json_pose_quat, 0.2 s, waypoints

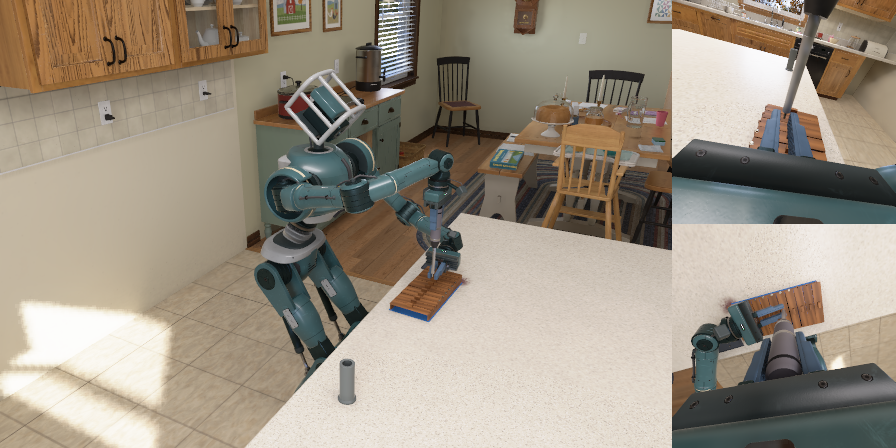R 492 -53 285, 0 0 -100, -6 -100 0, 33. L 492 -43 99, 2 -98 -18, -100 -2 0, 12. Base. Camera 1035 -1652 985, -45 80 -39, 87 49 0
{"right": {"position": [0.492, -0.053, 0.285], "rotation": [0.002, -1.000, 0.030, 0.002], "gripper": 0.033}, "left": {"position": [0.492, -0.043, 0.099], "rotation": [0.447, 0.552, -0.537, 0.456], "gripper": 0.012}, "base": [0.000, 0.000, 0.000]}

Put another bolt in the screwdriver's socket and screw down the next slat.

{"right": {"position": [0.492, -0.054, 0.286], "gripper": 0.000}, "left": {"gripper": 0.013}}
